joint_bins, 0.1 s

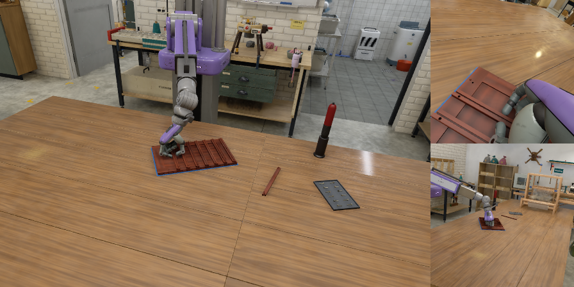R joints -22 72 112 -25 -57 97, 669 192 6, 11 33 -94, 53 -82 -23, 0, tips 18 33 104, 18 62 104, 7 33 75, -8 30 68, -17 30 61. Torso joints 655. Base. Camera 1568 569 663, -83 -20 -52, -26 96 5

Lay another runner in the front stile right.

128 128 128 128 128 128 14 128 128 128 128 127 128 128 128 128 128 128 130 128 128 129 128 128 128 128
